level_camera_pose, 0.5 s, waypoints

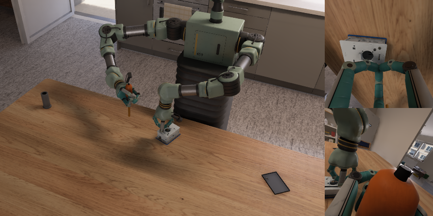R -95 940 1246, 50 -3 -87, -86 13 -50, 0, tips 0 0 136, -15 -16 80, 1 -1 85. L 44 1090 1232, -6 100 4, -10 3 -99, 1, tips 0 9 132, 7 -4 131, -7 -4 130. Base. Camera 1158, 3 61 79, 100 -4 0
R476735562550497413414513450000t500500500i500500500m500500500 L511772558494600504490503401001t500500500i500500500m500500500 B500500500

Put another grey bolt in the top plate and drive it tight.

R476735562550497414415513450002i536518441m485515434 L511776558495600504490503401000t500497498i495503495m503502499 B500501500
